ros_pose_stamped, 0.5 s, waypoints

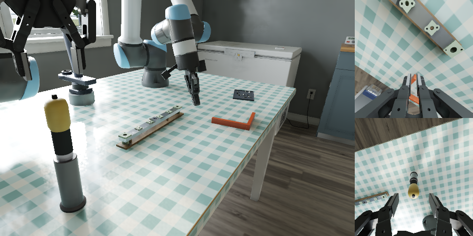R 508 -393 277, 0 0 -100, -26 -97 0, 63. L 477 106 89, 30 0 -95, -63 75 -20, 11. Camera 843 -585 342, -49 78 -39, 84 54 3
right_pose: {position: {x: 0.5077, y: -0.3926, z: 0.2765}, orientation: {x: -0.991, y: 0.132, z: 0.002, w: 0.002}}
right_gripper: {position: 0.0625}
left_pose: {position: {x: 0.4768, y: 0.1060, z: 0.0894}, orientation: {x: -0.352, y: 0.924, z: -0.056, w: 0.142}}
left_gripper: {position: 0.0112}

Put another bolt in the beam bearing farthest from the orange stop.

right_pose: {position: {x: 0.5078, y: -0.3926, z: 0.2765}, orientation: {x: -0.991, y: 0.132, z: 0.004, w: 0.002}}
left_pose: {position: {x: 0.5153, y: 0.2186, z: 0.0855}, orientation: {x: -0.577, y: 0.804, z: -0.107, w: 0.100}}
